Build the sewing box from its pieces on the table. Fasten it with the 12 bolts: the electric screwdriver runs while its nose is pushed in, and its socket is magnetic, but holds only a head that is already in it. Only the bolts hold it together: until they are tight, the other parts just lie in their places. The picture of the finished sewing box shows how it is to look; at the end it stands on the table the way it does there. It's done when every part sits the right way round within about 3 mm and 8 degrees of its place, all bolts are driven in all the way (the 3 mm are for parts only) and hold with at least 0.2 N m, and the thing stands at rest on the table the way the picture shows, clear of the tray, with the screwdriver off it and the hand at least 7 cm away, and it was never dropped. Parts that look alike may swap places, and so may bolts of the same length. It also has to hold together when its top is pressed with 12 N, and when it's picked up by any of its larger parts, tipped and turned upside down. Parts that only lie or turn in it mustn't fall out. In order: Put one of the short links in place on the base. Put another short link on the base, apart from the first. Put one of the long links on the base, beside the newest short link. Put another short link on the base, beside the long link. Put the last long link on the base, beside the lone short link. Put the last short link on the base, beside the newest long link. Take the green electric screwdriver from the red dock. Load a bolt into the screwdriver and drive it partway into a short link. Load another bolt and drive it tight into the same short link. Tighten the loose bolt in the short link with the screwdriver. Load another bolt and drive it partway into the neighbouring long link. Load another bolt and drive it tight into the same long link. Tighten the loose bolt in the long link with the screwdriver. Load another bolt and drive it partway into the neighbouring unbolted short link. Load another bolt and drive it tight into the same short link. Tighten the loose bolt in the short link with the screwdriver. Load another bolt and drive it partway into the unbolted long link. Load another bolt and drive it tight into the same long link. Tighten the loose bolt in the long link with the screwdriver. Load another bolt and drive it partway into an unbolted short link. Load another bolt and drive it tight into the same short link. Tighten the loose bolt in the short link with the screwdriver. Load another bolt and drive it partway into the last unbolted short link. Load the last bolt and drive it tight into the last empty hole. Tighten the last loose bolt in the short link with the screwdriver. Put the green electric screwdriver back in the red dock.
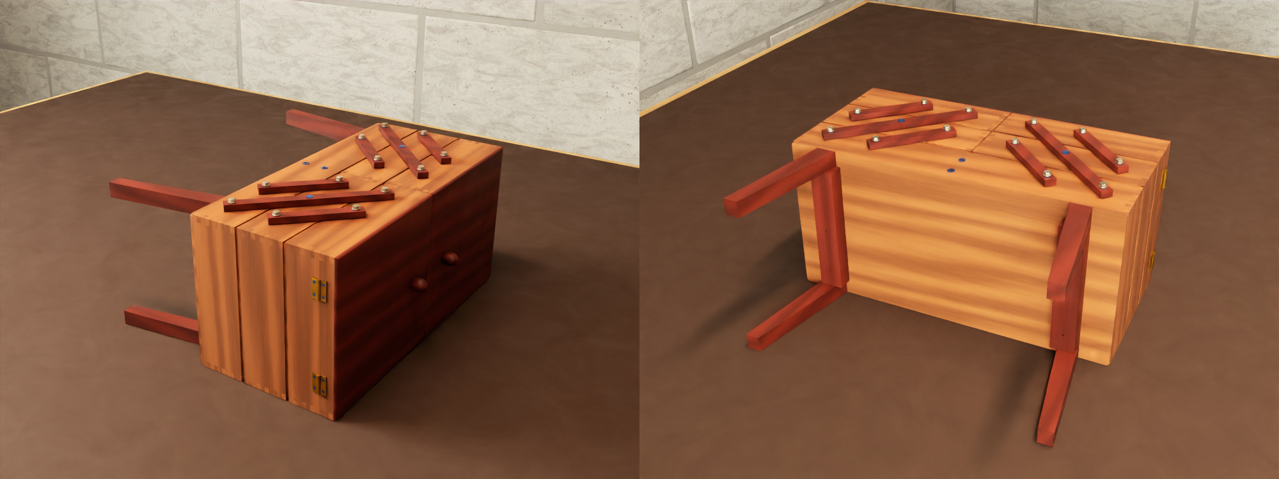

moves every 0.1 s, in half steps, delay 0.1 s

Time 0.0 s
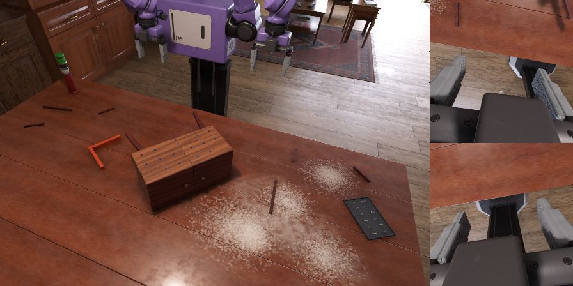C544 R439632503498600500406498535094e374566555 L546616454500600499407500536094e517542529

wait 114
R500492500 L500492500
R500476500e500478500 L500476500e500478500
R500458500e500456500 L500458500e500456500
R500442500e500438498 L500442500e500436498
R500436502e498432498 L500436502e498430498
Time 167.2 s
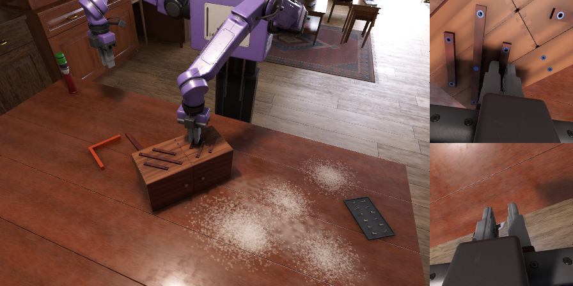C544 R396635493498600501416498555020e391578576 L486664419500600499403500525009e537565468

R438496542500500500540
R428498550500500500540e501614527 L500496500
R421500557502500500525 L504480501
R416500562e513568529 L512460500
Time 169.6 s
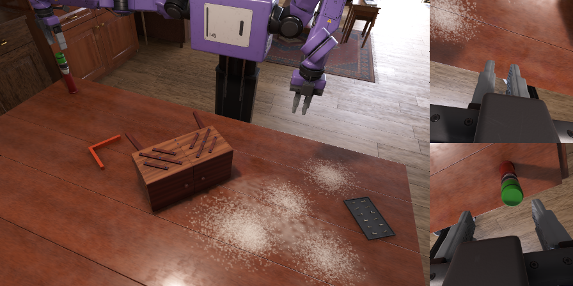C544 R323640542499600501416498555080e392605586 L573636428499600499403499525020e596533492

R484506509 L528502501e493494507
hold
hold
hold
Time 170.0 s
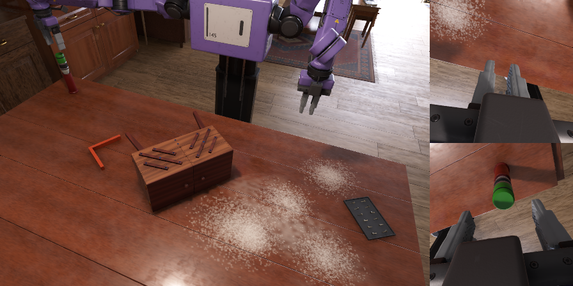C544 R320641543499600501416498555080e391604586 L577637428500600499403500525020e595533493

hold
hold
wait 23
R500502500500500500478
R500510500
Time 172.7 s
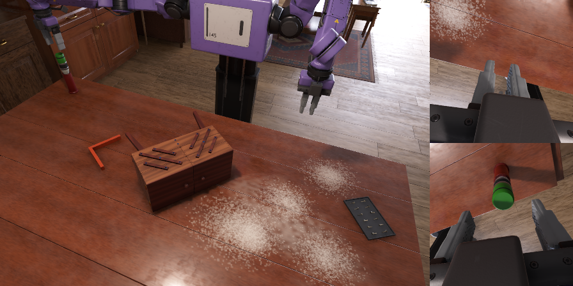C544 R320640543498600502416498555080e391604586 L577637428500600499403500525020e595533493

R498524502
R497544504
R497562504
R500578502
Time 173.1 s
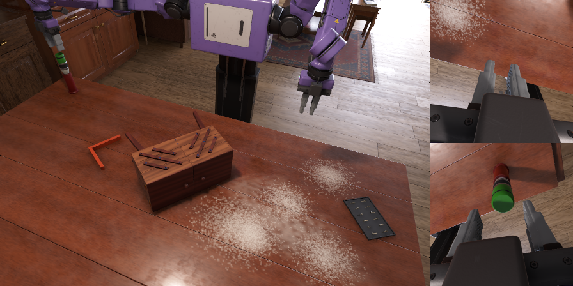C544 R320645543498600502416498555058e392606586 L577637428500600499403500525020e595533493

R500588500
R500588500
R498584500
R498572500
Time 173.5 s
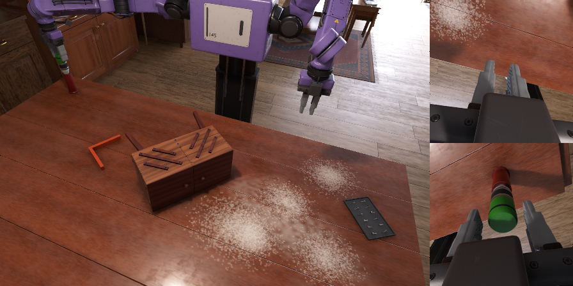C544 R320656544499600502416498555058e392608587 L577637428500600499403500525020e595533493

R500562500
R500548500
R502534500
R500520500
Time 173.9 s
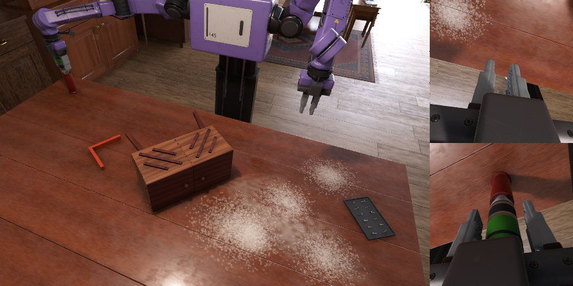C544 R320667544499600502416498555058e392608587 L577637428500600499403500525020e595533493

hold
hold
hold
R500500500500500500460
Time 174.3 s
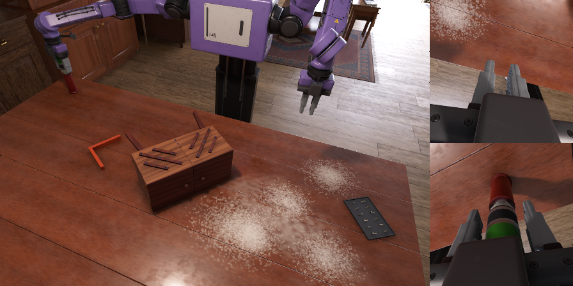C544 R320670544499600502416498555058e392608587 L577637428500600499403500525020e595533493

R500500500500500500460
R500500500500500500460
R502500498500500500490
R502500498500500500490
R502500500500500500490
hold
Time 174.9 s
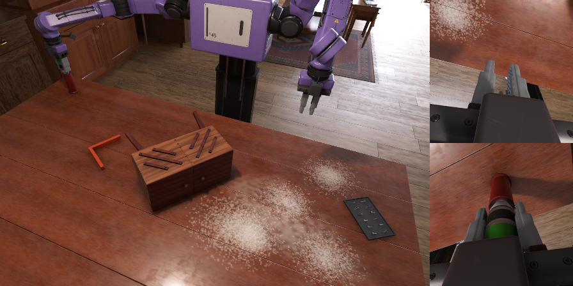C544 R320670544498600502416498555037e392608587 L577637428500600499403500525020e595533493

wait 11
R502498498
R500484500
R500466500
R500436498
R503410496
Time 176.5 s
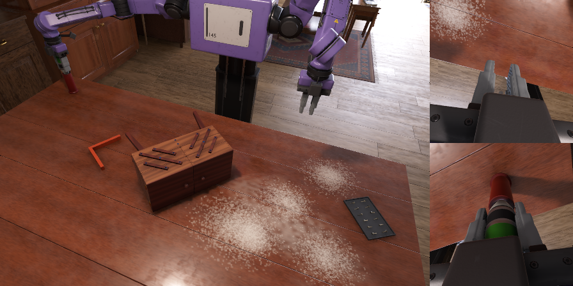C544 R320668544499600502416498555037e393608587 L577637428500600499403500525020e595533493

R503388496
R502376498
R500368500
R500366500
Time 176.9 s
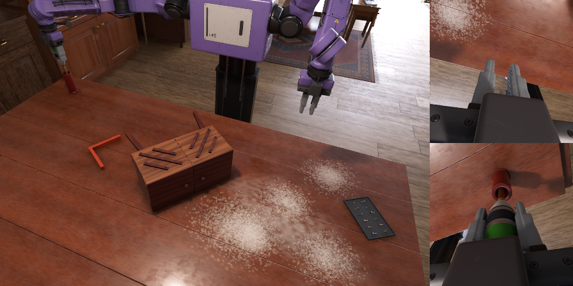C544 R320651543498600501416498555037e392605587 L577637428500600499403500525020e595533493

R500370500
R500376500
R502392500
R502408500
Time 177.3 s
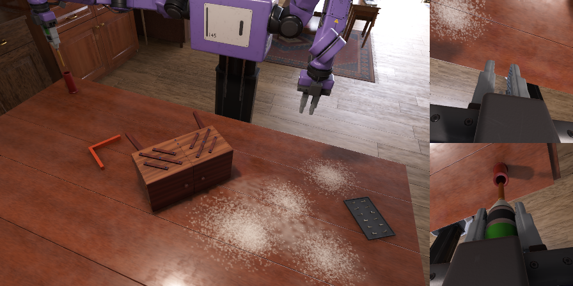C544 R320633543498600501416498555037e391600584 L577637428500600499403500525020e595533493

R502430500
R500448500
R500468500
hold
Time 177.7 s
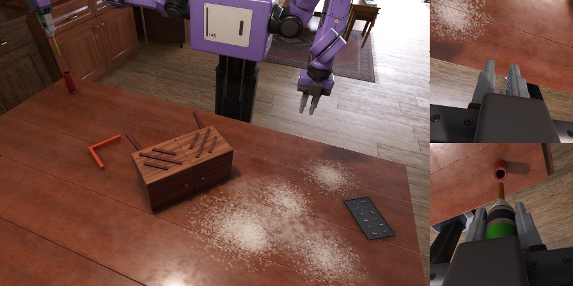C544 R320620543498600501416498555037e390594581 L577637428500600499403500525020e595533493

R502492500
hold
hold
hold
